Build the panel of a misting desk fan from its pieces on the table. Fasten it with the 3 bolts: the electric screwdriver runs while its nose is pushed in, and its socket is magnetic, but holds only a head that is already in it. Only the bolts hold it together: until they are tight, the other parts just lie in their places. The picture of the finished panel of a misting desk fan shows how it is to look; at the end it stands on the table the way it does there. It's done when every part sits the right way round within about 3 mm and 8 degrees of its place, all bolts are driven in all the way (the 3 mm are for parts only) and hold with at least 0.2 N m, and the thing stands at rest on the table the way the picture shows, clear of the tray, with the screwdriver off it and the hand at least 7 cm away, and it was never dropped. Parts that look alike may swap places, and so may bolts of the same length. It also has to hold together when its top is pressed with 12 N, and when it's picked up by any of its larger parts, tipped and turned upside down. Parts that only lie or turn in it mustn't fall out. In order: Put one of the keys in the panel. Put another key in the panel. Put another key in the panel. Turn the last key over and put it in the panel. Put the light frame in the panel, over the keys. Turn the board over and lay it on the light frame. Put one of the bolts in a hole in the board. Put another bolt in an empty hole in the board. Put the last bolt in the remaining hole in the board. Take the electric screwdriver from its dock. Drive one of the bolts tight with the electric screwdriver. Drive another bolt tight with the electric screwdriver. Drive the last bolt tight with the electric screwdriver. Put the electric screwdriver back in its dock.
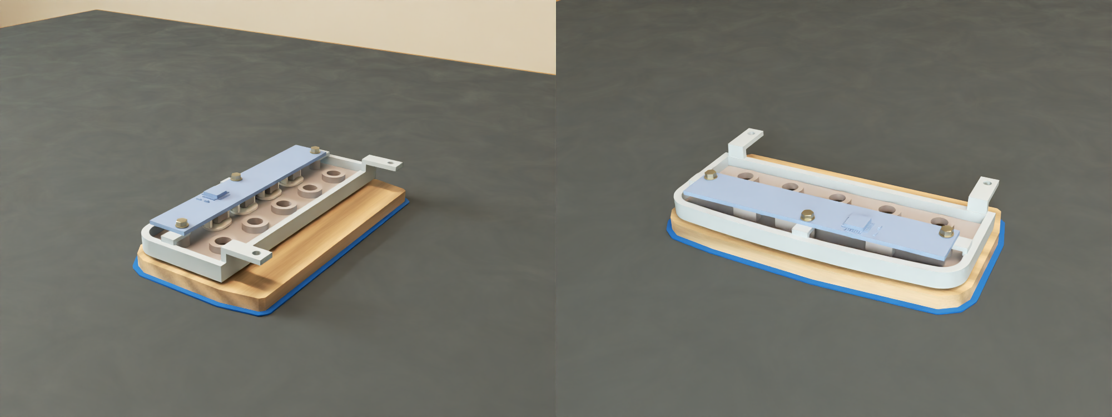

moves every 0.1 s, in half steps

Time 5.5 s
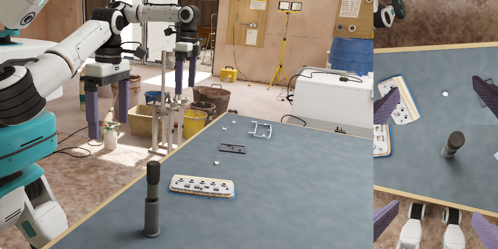C519 R454579458501600500466500406128e427542394 L502573557500600500534500594128e434510588

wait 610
B500500501
R501500503 L498500503 B500500505
R502500508500498500500 L493500512500498500500 B500500514
R504500517500494500500 L486500527500494500500 B500500524
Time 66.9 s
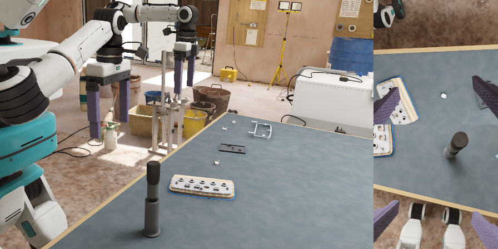C519 R455579460500600500468500405128e429541396 L500573561500600500531500595128e431511590

R504500524500492500500 L481500535500492500500 B500500533
R505500526500492500500 L475502536500492500500 B500500541
R503500525500492500500 L476500535500492500500 B500500548
R502500523500494500500 L475500532500494500500 B500500556
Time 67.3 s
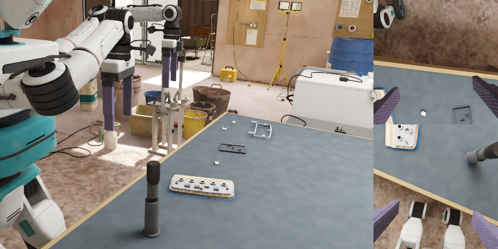C519 R457579477500600500486500401128e440541409 L484573584501600499513500599128e411515603

R501500522500494500500 L475500529502494501500 B500500562
R501498522501494498500 L475500525501494503500 B500500568
R498498518501494498500 L477500519499494502500 B500500572
R498500515500496500500 L479500515500494500500e481508507 B500500576
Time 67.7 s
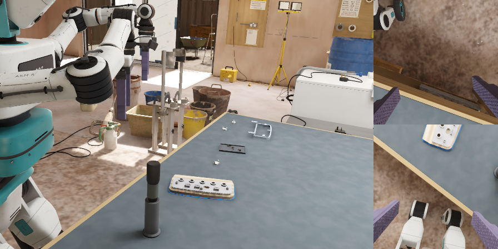C519 R456579501500600500511500401128e452540431 L454573611501600499488501599128e380519613

R497500512500496500500 L483500513 B500500578
R496500510 L486500508502498501500 B500500579
R499500506501498498500 L491500504 B500500579
L494498501e499492494 B500500579
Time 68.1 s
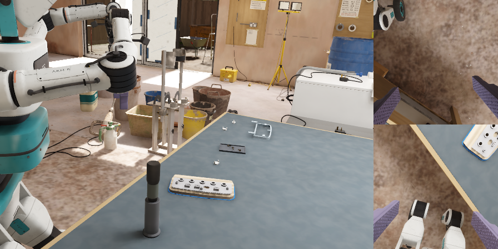C519 R449579522500600500534500406128e461539456 L421573629501600500465501594128e345521613

B500500577
R500500496 L504498498 B500500574
R503500495500502500500 L511500497 B500500569
R507500493500504500500 L518500497500502500500 B500500564
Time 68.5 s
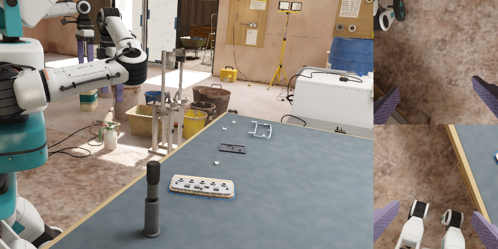C519 R436579542501600500557500418128e465540478 L382573638501600500442500582128e316519605

R509500489500504500500 L523500498500504500500 B500500558
R510500487500504500500 L525500497500506500500 B500500552
R513500487500506500500 L530500497500506500500 B500500544
R514500485500508500500 L536500499500506500500 B500500535
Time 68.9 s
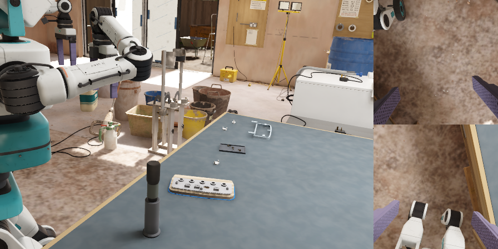C519 R427579551501600500567499426128e466540493 L362573640501600500433501574128e301516596

R518502483500508500500 L540500499499508502500 B500500526
R521502482500506500500 L542500500500508500500 B500500518
R519500481499506502500 L542500500500508500500 B500500509
R515498483499508502500 L539498501500506500500 B504500505
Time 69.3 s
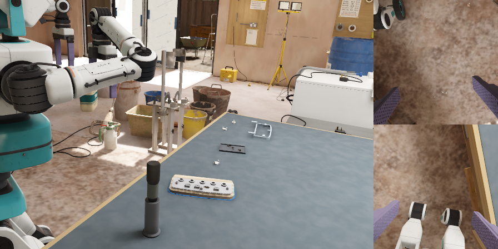C519 R427579551501600500567500426128e469541495 L362573640500600500433501574128e302512594

R512500489500506500500 L529498499501504498500 B512500509
R504502500500500500500 L504502500 B522500518
R493502512500496500500 L480504502500496500500 B533501527
R485500517498494499500 L466502502500494500500 B542502535
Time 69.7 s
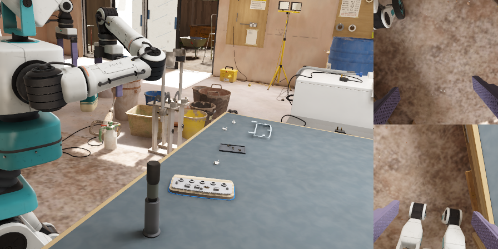C519 R431579559501600501570500429128e476541506 L362573645501600500429500571128e304511597

R485500517498494499500 L465502499500494500500 B550502542
R485502512500494500500 L467502496499494502500 B556502547
R489502507502494501500 L473500495499494502500 B561502551
R490500505500494500500 L480500495 B564503553
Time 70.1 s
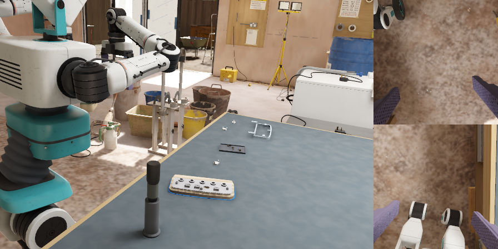C519 R434579587501600501582500443128e486540540 L349573658501600501418500557128e300515602

R491500506 L483502497500496500500 B566504554
R492500505500498500500 L488500497 B565504554
B563503552
R501500498 L503500499 B558502549
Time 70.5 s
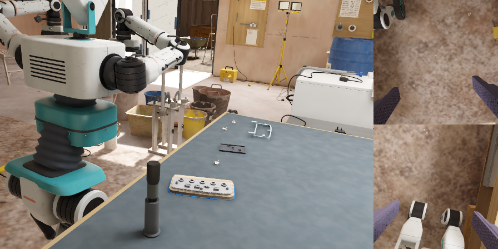C519 R434579618501600500591499459128e493540581 L339573673501600501409501541128e300517609

R507500497500502500500 L510500504499502502500 B553502545
R508500498500504500500 L514500508 B546502539
R511498497500506500500 L519500512500504500500 B538502531
R516498493500506500500 L524498515500506500500 B528501523
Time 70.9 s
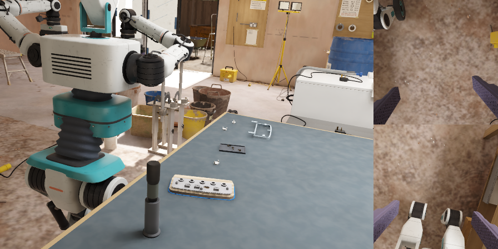C519 R434579640501600500595499468128e497540610 L334573685500600500405500531128e302514617

R520498491502506501500 L528498515500508500500 B517500515
R521500492502506501500 L534498517500508500500 B507500506
R521500492500508500500 L536498518503506499500 B501500498
R521500492500508500500 L534498517503506499500 B500500492
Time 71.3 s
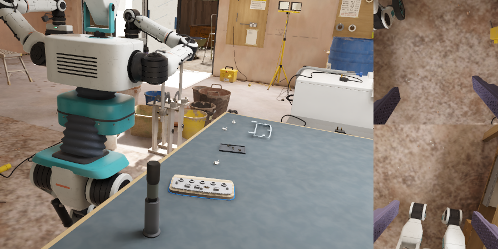C519 R438579643500600501594500465128e502541615 L339573692500600500406500534128e308511624

R520500494500506500500 L530500516500506500500 B501500487
R518500494498506499500 L528500515500506500500 B502500482
R517500496498506499500 L526500511500506500500 B502500476
R515500495500504500500 L526500511501506498500 B502500470
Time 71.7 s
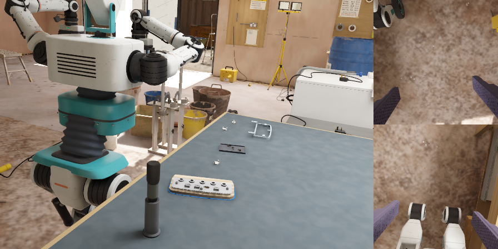C519 R447579641500600500590500456128e509542609 L353573699500600500410500543128e317508633

R516500493500504500500 L527500510501506498500 B502499465
R516500493500506500500 L527500510500504500500 B503499460
R514500492 L525498509500504500500 B503500455
R513500494500504500500 L524500508500504500500 B503500450
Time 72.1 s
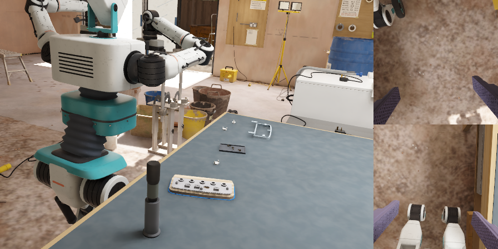C519 R462579635500600501582500443128e518542596 L378573707500600500418500557128e333507648

R511500493500504500500 L522500507501504498500 B503500446
R510500492500504500500 L521500504500504500500 B504500441
R510500492500504500500 L522500502500504500500 B504500437
R510500492500504500500 L521500501500504500500 B504500434
